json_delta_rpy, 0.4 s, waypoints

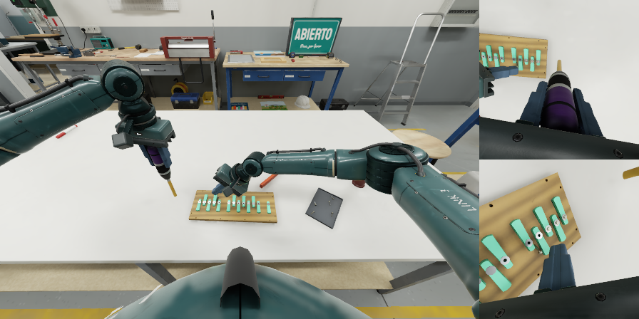R 486 88 62, 11 64 -76, 19 74 65, 0. L 443 217 249, 3 0 -100, 17 98 0, 32. Base. Head 0 42. Camera 113 0 554, 74 0 -67, 0 -100 0

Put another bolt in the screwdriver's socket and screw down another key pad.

{"right": {"position": {"x": -0.9, "y": -1.8, "z": -0.3}, "rotation": {"roll": -16.3, "pitch": -16.6, "yaw": 32.6}}, "left": {"position": {"x": -3.3, "y": 14.4, "z": 4.5}, "rotation": {"roll": 0.0, "pitch": 0.2, "yaw": -0.2}, "grip": 0.00}, "base": {"forward": 0.0, "left": 0.3, "turn_left": 0.0}}
